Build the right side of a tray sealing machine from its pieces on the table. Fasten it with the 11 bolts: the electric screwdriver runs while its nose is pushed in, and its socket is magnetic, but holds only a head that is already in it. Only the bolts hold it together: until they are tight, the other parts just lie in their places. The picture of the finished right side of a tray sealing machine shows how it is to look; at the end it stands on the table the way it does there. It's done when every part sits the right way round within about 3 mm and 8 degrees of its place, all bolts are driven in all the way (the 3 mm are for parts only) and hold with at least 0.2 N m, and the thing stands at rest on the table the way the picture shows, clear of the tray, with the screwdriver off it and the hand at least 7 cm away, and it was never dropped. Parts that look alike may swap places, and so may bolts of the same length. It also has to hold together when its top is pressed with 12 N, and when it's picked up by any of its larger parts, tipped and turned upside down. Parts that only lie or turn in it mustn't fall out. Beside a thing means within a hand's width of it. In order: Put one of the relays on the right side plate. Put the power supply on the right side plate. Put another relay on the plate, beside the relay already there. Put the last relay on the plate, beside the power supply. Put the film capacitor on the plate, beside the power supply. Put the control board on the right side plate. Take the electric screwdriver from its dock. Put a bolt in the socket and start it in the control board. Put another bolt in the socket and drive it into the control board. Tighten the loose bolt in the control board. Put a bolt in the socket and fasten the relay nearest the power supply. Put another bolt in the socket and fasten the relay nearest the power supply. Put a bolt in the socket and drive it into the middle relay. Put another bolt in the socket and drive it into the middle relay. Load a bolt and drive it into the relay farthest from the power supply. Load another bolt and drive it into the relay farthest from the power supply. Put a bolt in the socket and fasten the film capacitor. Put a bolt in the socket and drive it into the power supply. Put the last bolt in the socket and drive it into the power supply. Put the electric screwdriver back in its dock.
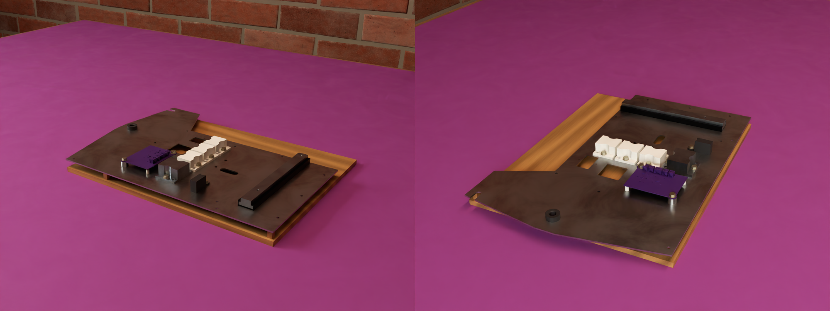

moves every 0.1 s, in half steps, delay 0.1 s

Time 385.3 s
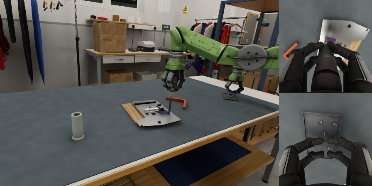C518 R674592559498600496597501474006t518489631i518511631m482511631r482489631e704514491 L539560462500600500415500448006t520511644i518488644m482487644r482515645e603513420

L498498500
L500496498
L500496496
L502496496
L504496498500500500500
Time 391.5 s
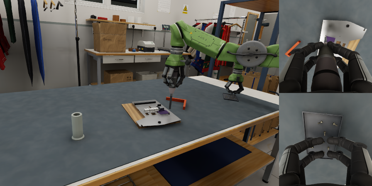C518 R674592559498600496597501475006t518489631i518511631m482511631r482489631e704514492 L539555462501600499415500448006t520510644i518488644m482487644r482515645e602510421

R502524498500494500500
R502526498500494502500
R502524498500494502500
R502518498
R504512500
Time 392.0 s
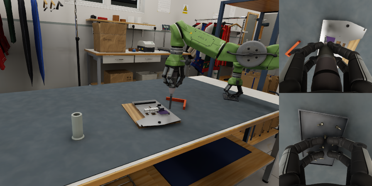C518 R674599559498600496598501480006t518489631i518511631m482511631r482489631e704517493 L539555462501600499415500448006t520510644i518488644m482487644r482515645e602510421

R502506500
R502504498
hold
hold
Rt500504500i500497500m500496500r500504500
Rt500505500i500495500m500495500r500505500 L502494500
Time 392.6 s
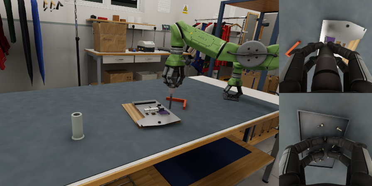C518 R674600559498600496598501480005t518490630i518511630m482510631r482489631e704517493 L539555462501600499415500448006t520510644i518488644m482487644r482515645e602510421

Rm500495500r500505500
Rt500503501i500496501m500496500r500504500
Rt500500499i500498499m500497498r500503498
Rt500501498i500496497m500495496r500505496
hold
